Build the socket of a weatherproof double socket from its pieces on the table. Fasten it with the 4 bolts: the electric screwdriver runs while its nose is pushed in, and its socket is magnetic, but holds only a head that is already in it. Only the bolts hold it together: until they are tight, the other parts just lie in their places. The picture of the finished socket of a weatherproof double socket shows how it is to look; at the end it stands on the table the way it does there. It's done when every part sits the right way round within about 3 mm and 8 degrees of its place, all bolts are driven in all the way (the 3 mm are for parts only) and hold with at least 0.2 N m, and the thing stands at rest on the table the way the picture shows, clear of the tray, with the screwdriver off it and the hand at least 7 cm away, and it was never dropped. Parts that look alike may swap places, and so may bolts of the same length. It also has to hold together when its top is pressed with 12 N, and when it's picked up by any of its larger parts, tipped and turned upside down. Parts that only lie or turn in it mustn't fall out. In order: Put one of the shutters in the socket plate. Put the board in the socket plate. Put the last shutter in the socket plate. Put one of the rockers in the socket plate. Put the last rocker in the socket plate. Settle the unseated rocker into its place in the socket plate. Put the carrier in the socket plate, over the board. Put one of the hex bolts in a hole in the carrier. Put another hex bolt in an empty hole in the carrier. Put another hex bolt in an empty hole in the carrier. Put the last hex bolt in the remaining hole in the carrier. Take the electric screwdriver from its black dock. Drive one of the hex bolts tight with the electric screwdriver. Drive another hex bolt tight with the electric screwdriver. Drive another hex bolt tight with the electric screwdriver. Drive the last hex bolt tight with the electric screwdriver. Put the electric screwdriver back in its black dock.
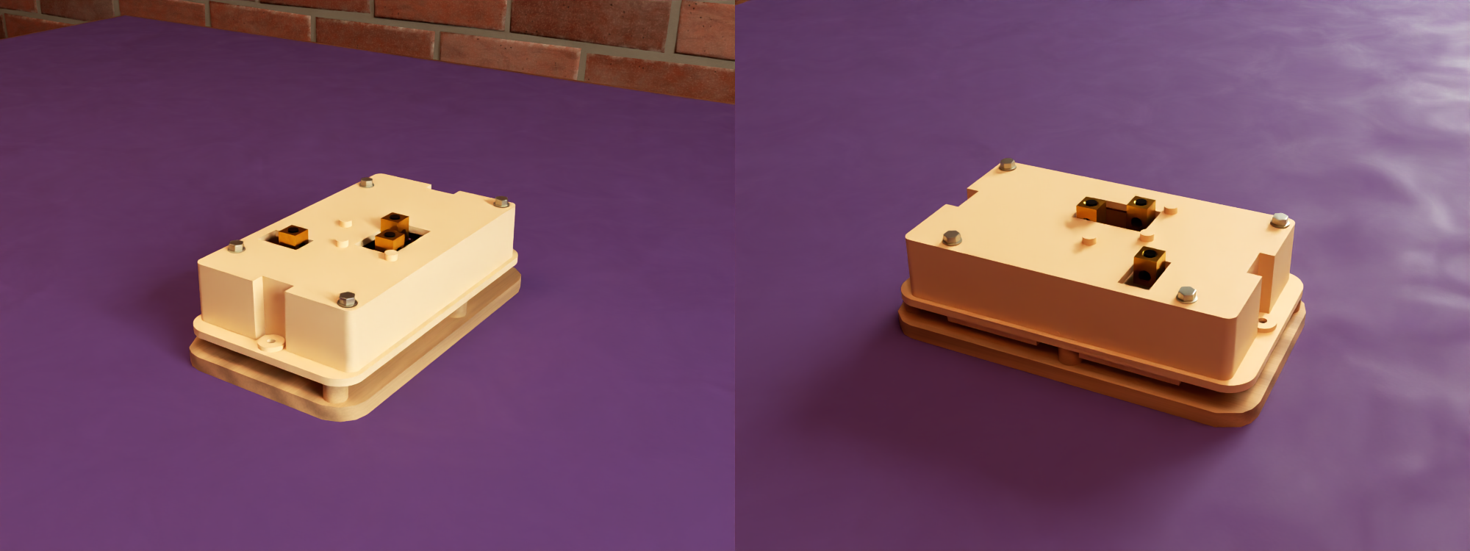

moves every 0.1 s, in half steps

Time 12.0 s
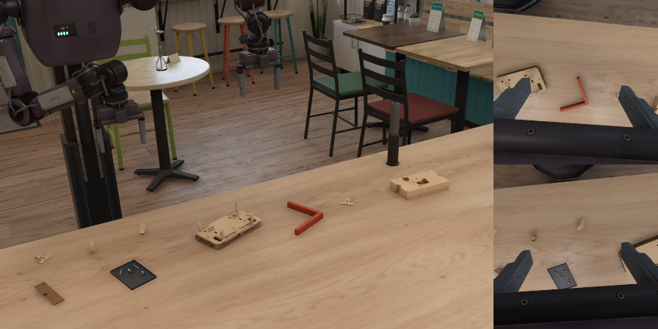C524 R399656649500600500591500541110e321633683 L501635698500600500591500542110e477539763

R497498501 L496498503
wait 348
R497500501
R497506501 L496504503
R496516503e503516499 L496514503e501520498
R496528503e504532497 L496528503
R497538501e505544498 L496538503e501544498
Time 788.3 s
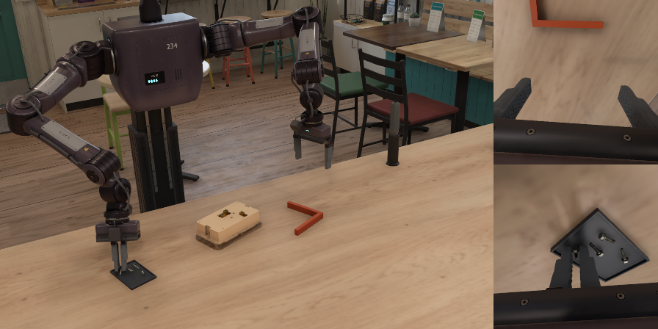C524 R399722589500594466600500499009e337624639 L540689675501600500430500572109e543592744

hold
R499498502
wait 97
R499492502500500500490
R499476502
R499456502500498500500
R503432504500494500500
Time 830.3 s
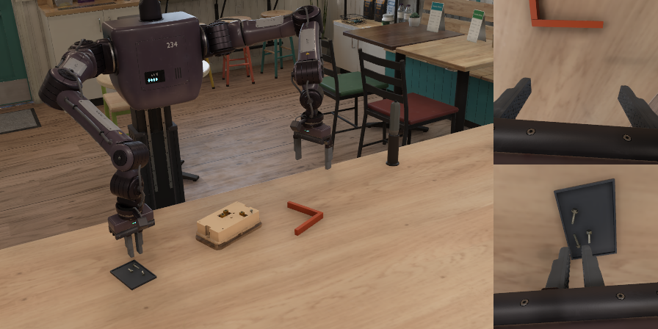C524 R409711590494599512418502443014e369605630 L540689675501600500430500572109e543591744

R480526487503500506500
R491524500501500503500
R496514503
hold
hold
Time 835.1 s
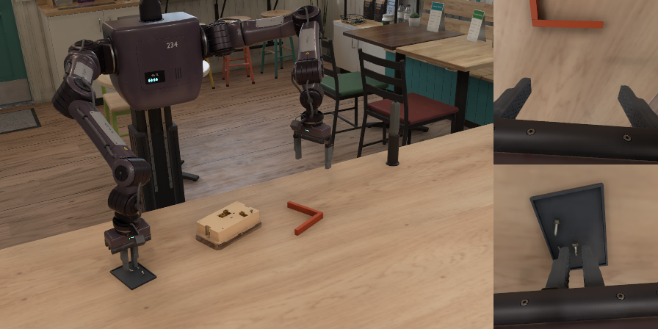C524 R406719588490598515419500442014e376611631 L540689675501600500430500572109e543591744

R496512503
R496510503
R496508503
hold
hold
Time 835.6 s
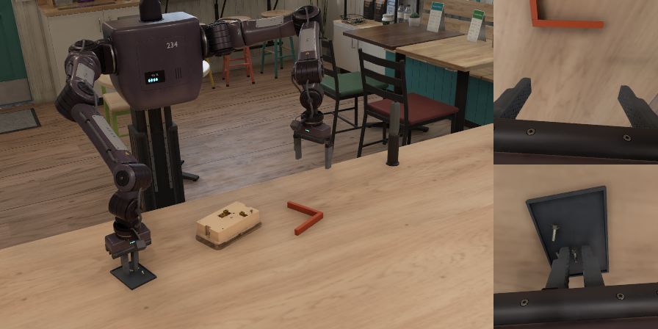C524 R406722588490598514419500441014e377613632 L540689675501600500430500572109e543591744

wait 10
R496500503500500500497
hold
R498498504
hold
hold
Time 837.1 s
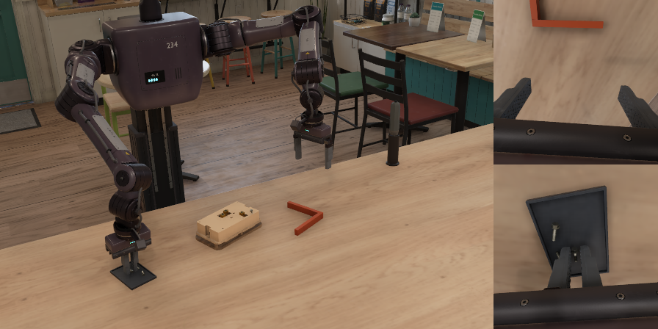C524 R406722588490598514419500441011e377613632 L540689675501600500430500572109e543591744

R496498503500500500497
hold
hold
hold
R498500504500500500497
R498500504500500500507
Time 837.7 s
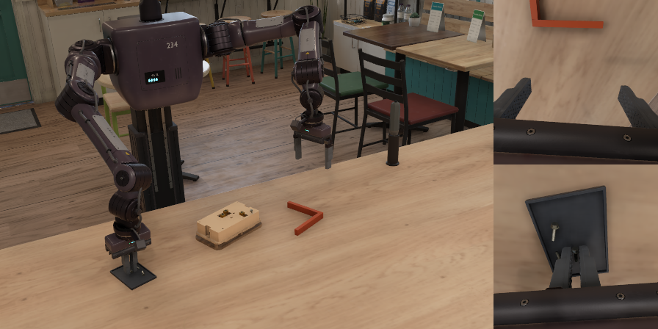C524 R406722588490598514419500441008e377613632 L540689675501600500430500572109e543591744

hold
hold
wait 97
R498498504498500499490
R498488504
R497470501
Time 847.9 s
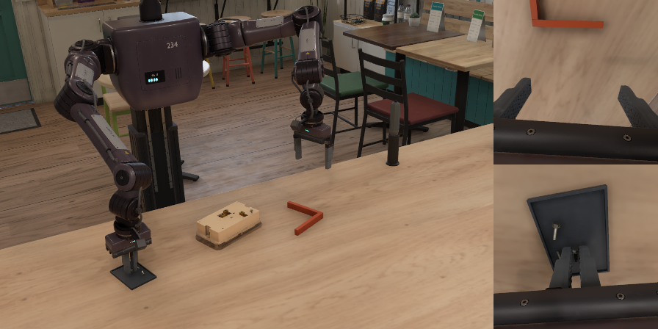C524 R406721588490599514419500441009e376612631 L540689675501600500430500572109e543591744

R498446504
R502424505501500498500
R515424519498496490500
R537442538493490478500
R550464551490488472500
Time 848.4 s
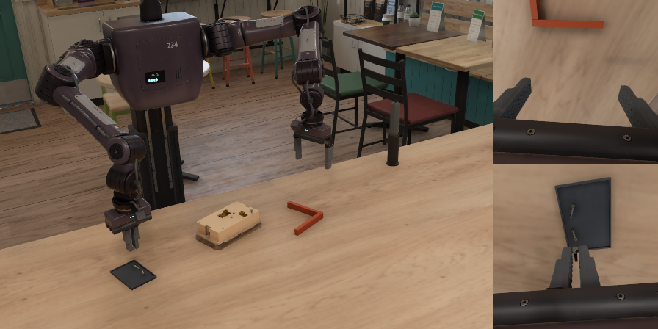C524 R410705592497599511422505438008e363600630 L540689675501600500430500572109e543591744

R557482555489486469500
R559494554489486469500
R559496554487486468500
R559496554486488467500
R558494556486488467500
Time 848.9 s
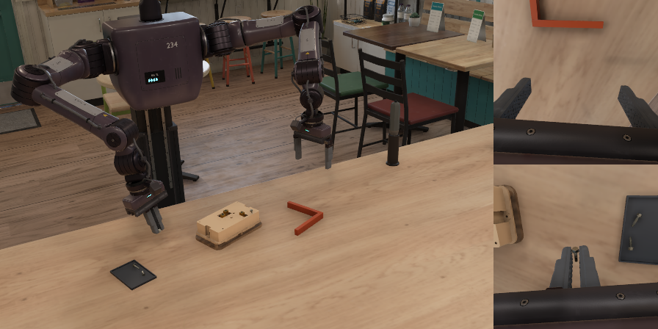C524 R427702607525597500434518427008e347601633 L540689675501600500430500571109e543591744

R557494555485486469500
R557494555484486471500
R558496556484488471500
R558494556482488470500
R557492555482488470500
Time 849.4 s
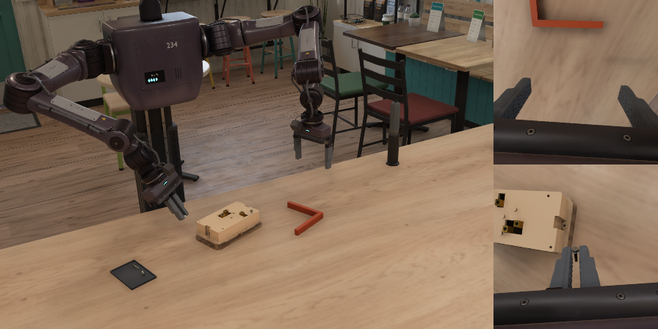C524 R443701622552585491449522417008e340607635 L540689675501600500430500572109e543591744

R557492555482490470500
R555492554479490471500
R556492557479490471500e513534500
R556492557479490471500
R556492557477492472500
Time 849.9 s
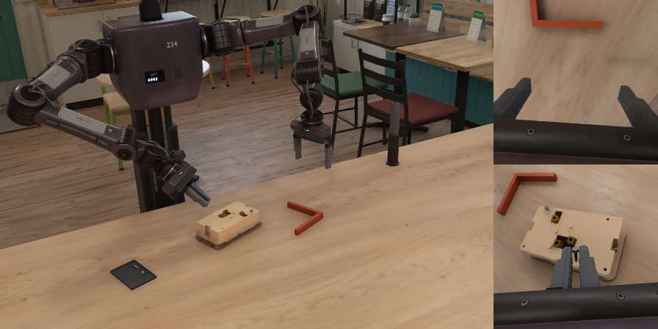C524 R459698637574565483463517409008e342616636 L540688675501600500430500572109e543591743

R554494556477492472500
R553492558477492472500
R551492557476494473500e553556503
R550494554477496474500
R543506543480496478500
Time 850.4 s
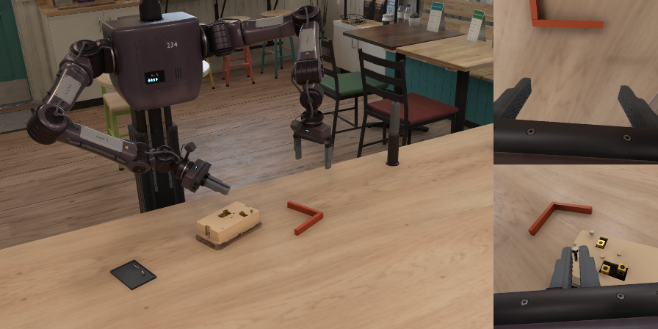C524 R475697652588540476472505404008e354632637 L540689675501600500430500572109e543591743

R529524531486498484500
R515530519492498489500
R504526509
R499516502
R497506501
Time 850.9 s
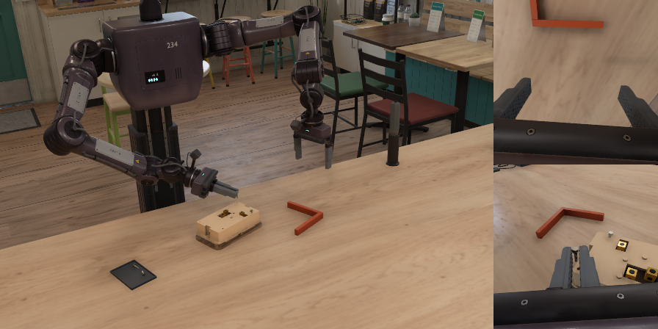C524 R479703657592531475473500404008e361641641 L540689675501600500430500572109e543591743

hold
hold
R497498501
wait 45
R497502501
R496508500497500501500
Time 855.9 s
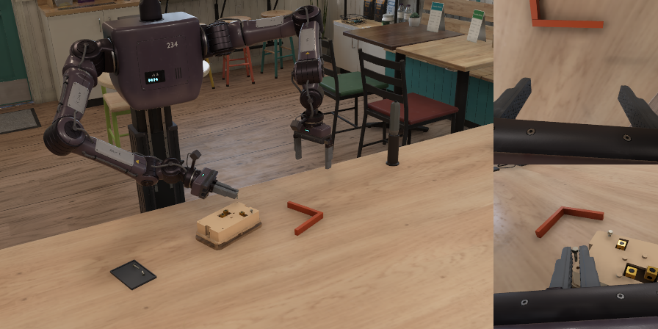C524 R479704657592531475473500404008e361641641 L540689675501600500430500572109e543591743

R495510502
R496510503497500501500
R497508501
hold
hold
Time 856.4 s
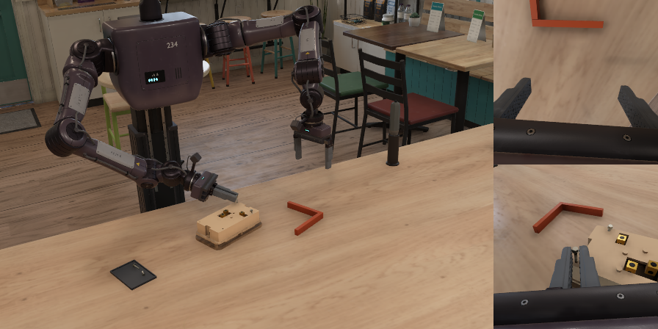C524 R479706657591531474473498404008e361643642 L540689675501600500430500572109e543591743

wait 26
R497500501
hold
R499502502
R499506502
R497508501
R497510501
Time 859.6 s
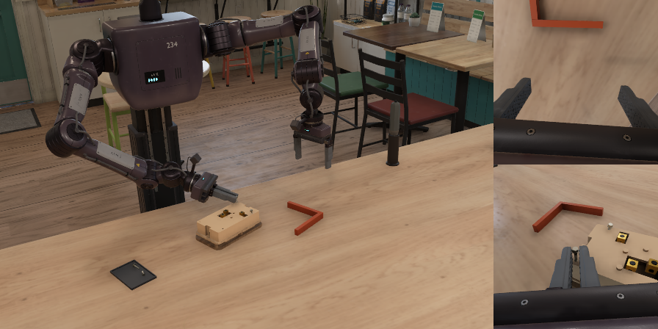C524 R478707657591531474473498404008e361643642 L540688675501600500430500572109e543591743

R499506502
R497506501
hold
R497508501
R497506501
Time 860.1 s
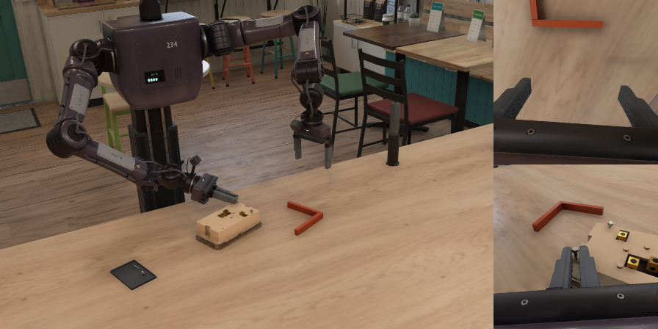C524 R479708657592530474473498404008e362644643 L540689675501600500430501572109e543591743

R498500499500500500500
hold
hold
hold
hold
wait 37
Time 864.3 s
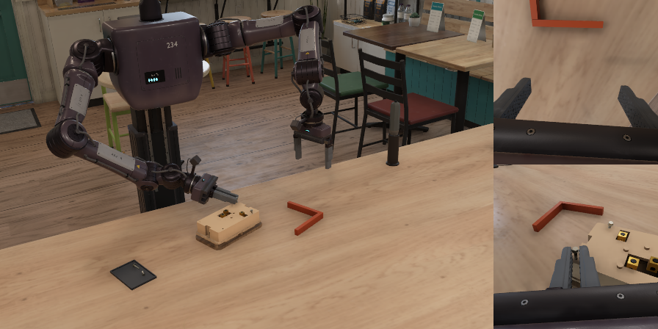C524 R479708657592530474473498404008e362644643 L540689675501600500430500572109e543591743

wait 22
R497498501
R497498501500500500515
R497498501500500500507
hold
hold
hold
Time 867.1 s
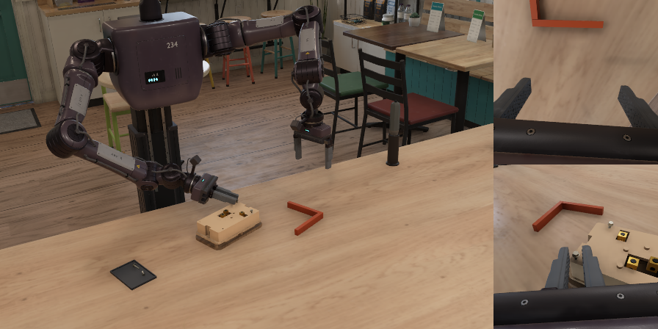C524 R479708657592530474473498404015e361644643 L540689675501600500430500572109e543591743

hold
R497496501
R489490503
R479480505
R476466507
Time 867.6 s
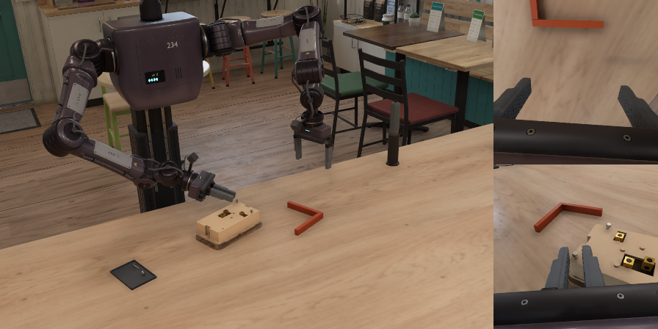C524 R476705657592531474473498404015e359643642 L540689675501600500430500571109e543591743

R478456507e469482495
R484460505
R491470504e477496501
R496484503
R496494503
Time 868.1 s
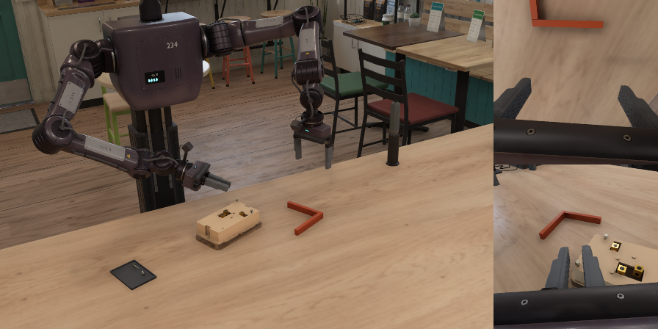C524 R473697658592531474473498404015e353640642 L540689675501600500430500572109e543591743

hold
R497498501
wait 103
R497500501500500500503
R490502490505502503500
R479504475513502509500
R466506457523504517500
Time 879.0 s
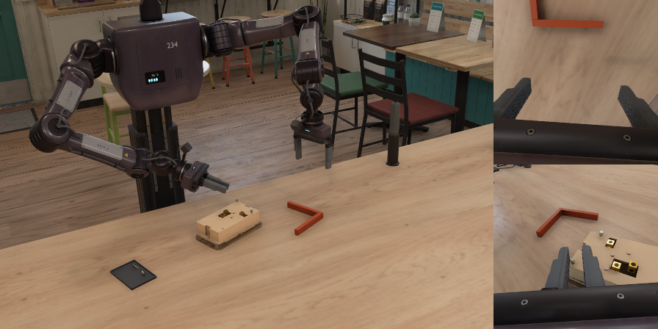C524 R471698655590535475472502404015e350637641 L540689675501600500430500571109e543591743

R453512439532508524503
R446516428537510529496
R441516423538512531500
R438516424538514534500
R438516424538516536506e494448490
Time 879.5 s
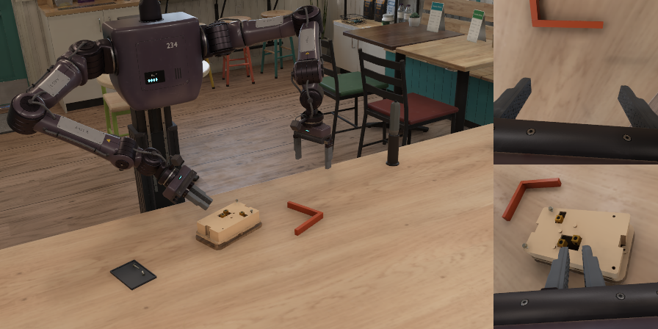C524 R457702636575564483459524412014e338621638 L540689675501600500430500572109e543591743

R437516423536520535500
R437516423533522536500
R436516425532522538500
R438512426530522537500
R438512426529524538500e555474477
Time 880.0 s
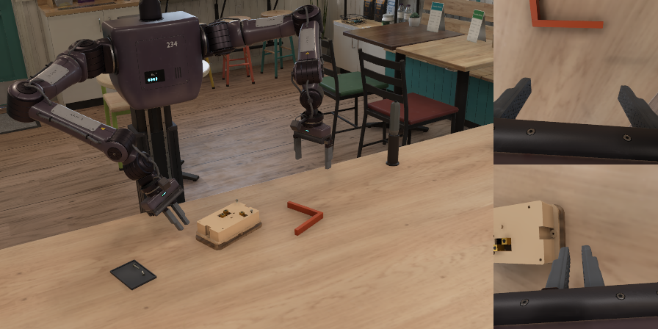C524 R440706614546588495433531432014e342612635 L540689675501600500430500572109e543591743

R437512428527524539500
R438510426524524540500
R437510428523524542500
R439510431520524540500
R445510437515522535500e622500497
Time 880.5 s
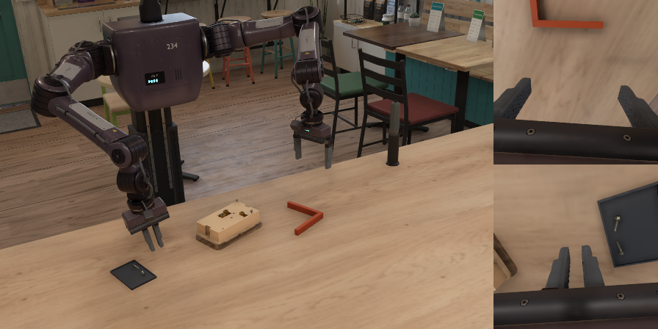C524 R423710594512599510411515457014e363609631 L540688675501600500430501572109e543592744

R455514449511518531500
R466524462507514524500
R480530478503508515500e600550524
R496522491
R498516499
